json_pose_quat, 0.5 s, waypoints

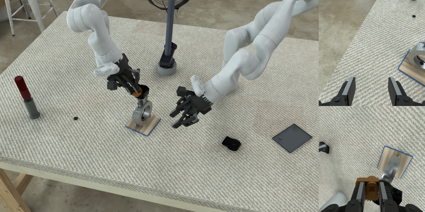R 478 -34 277, -14 37 -92, -1 -93 -37, 20. L 534 146 213, 25 -66 -71, -94 -34 -1, 48. Camera 1250 253 989, -69 -16 -70, -23 97 0
{"right": {"position": [0.478, -0.034, 0.277], "rotation": [0.188, -0.980, -0.007, 0.070], "gripper": 0.020}, "left": {"position": [0.534, 0.146, 0.213], "rotation": [0.216, 0.756, -0.532, 0.314], "gripper": 0.048}}

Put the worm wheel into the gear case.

{"right": {"position": [0.445, -0.030, 0.278], "rotation": [0.117, -0.956, -0.269, 0.012], "gripper": 0.011}, "left": {"position": [0.533, 0.146, 0.213], "rotation": [0.215, 0.756, -0.532, 0.315]}}
